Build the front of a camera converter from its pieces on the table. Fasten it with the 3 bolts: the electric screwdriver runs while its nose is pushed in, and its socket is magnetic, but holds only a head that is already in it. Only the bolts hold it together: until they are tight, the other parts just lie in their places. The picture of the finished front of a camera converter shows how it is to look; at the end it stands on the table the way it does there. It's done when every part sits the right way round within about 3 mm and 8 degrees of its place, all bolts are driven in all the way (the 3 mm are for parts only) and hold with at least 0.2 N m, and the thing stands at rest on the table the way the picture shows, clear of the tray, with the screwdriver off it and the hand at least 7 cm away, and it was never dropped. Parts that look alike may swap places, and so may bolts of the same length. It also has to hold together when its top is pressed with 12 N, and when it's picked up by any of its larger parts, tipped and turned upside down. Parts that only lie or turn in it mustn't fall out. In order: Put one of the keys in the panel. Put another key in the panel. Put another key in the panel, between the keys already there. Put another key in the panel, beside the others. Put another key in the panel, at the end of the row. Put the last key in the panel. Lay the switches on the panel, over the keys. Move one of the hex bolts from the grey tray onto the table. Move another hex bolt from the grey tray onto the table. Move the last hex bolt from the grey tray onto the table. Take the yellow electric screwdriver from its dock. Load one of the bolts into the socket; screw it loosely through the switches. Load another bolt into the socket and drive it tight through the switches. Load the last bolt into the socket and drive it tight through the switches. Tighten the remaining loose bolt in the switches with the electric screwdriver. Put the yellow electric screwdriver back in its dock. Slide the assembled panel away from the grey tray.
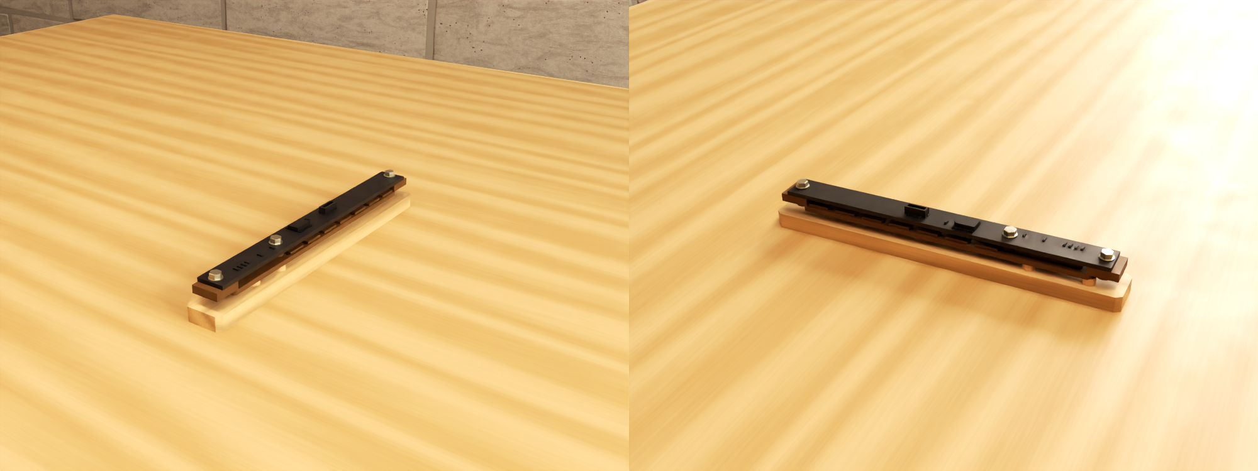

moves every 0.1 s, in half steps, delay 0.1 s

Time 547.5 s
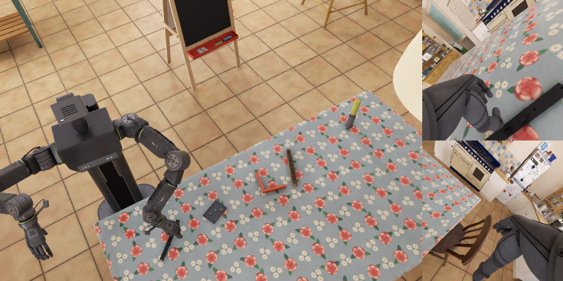C553 R320830377500600500543500410081t513490603i518589604m503589605r489590602l476588586e241807422 L427926422505600498405505531015t514479591i514442592m505463562r492466556l482467550e440837476

L474534507
L468542507
L470542509
L476536507
L486526506
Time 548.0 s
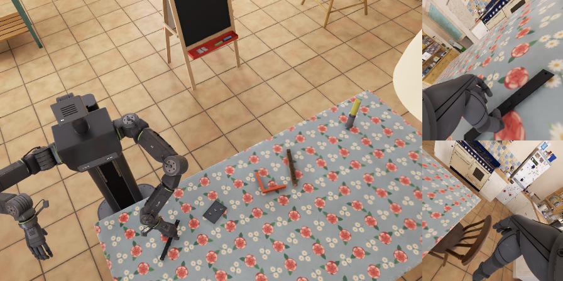C553 R320830377500600500543500410081t513490603i518589604m503589605r489590602l476588586e241807422 L422934423505600499405505531017t514481591i514440592m505463562r492466556l482467550e437843474

L492522504
L496518502e490510492
L500516502
L502510502
hold
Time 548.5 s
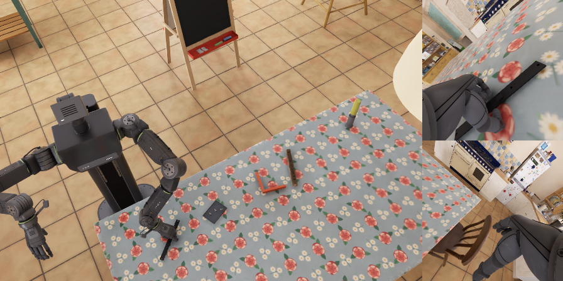C553 R320830377500600500543500410081t513490603i518589604m503589605r489590602l476588586e241807422 L420939423505600498405505531017t514481590i514440592m505463562r492466556l482467550e434846472

hold
Lt500501500
hold
hold
Lt500501501
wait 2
L500500504
L500498504t500498501i500503500
Lt500496501i500505500
Li500505500
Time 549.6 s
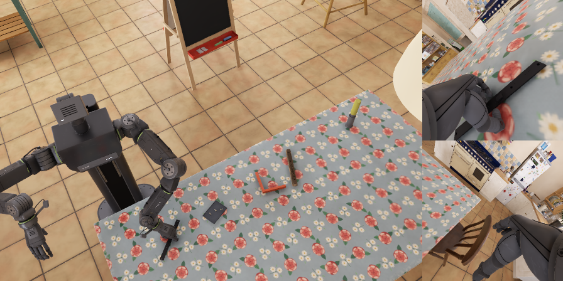C553 R320830377500600500543500410081t513490603i518589604m503589605r489590602l476588586e241807422 L420939423505600498405505531017t514481590i514441592m505463562r492466556l482467550e434846472

L502500502t500496500i500505500
Li500505500
Lt501498500i501505500
Lt500502500
Lt500499499i500502498r500500499
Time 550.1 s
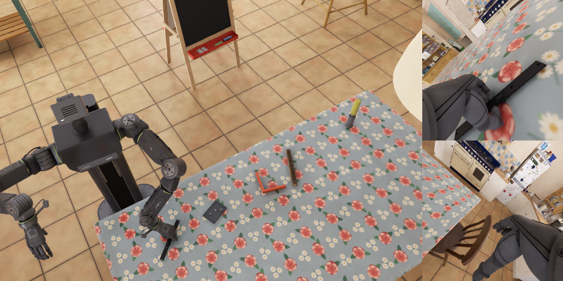C553 R320830377500600500543500410081t513490603i518589604m503589605r489590602l476588586e241807422 L420939423505600498405505531009t514477591i515447592m505463562r492466556l482467550e434846472

Lt500497499i500503498m501500497r500500497l500500498
Ll501500498
Lt500496499i500504499
Li501504499m500500497r500500498l501500498
Lr500500498
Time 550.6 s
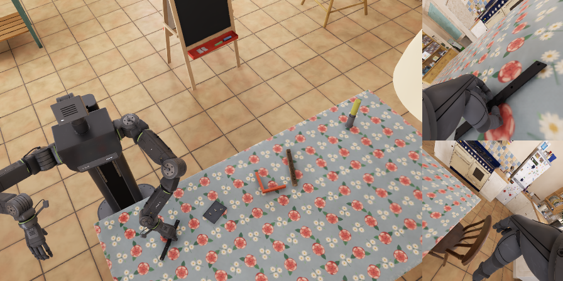C553 R320830377500600500543500410081t513490603i518589604m503589605r489590602l476588586e241807422 L420939423505600498405505531008t514476590i515448592m506463559r492466553l482467548e434846472

Lm500500497r500500498l500500498
Lm500500497r500500498
Ll500499498
Li500505498r500499498
hold
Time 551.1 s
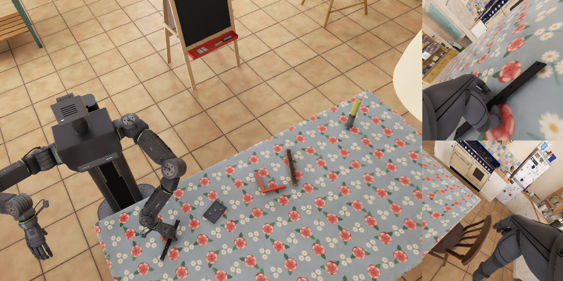C553 R320830377500600500543500410081t513490603i518589604m503589605r489590602l476588586e241807422 L420939423505600498405505531007t514475590i515448592m506463555r492466550l482467545e434846472

hold
hold
Lr500499500
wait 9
Lt501499500
hold
hold
hold
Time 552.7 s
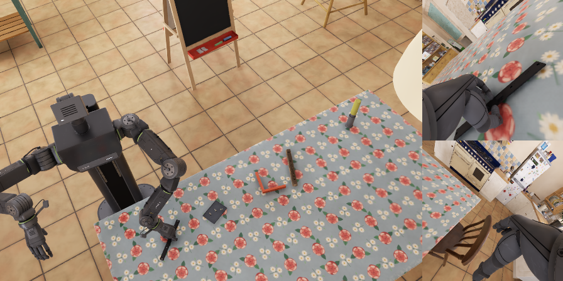C553 R320830377500600500543500410081t513490603i518589604m503589605r489590602l476588586e241807422 L420939423505600498405505531007t515475590i515448592m506463555r492465549l482466544e434846472

hold
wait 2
Li501505497
L500498502500506500500
L500498502500516500500
L502496500500530500500
